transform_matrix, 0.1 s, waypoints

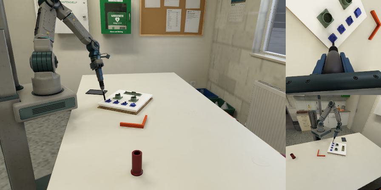R 411 50 177, -4 -42 -91, -10 -90 42, 34. Base. Camera -253 -1186 569, 60 72 -34, 77 -64 2
matrix: 0.994 -0.104 -0.037 0.411 -0.110 -0.901 -0.420 0.050 0.010 0.421 -0.907 0.177; gripper: 0.034
base: 0.000 0.000 0.000

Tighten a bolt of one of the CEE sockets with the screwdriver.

matrix: 0.994 -0.104 -0.037 0.413 -0.110 -0.900 -0.421 0.049 0.010 0.422 -0.906 0.185; gripper: 0.024
base: 0.000 0.000 0.001
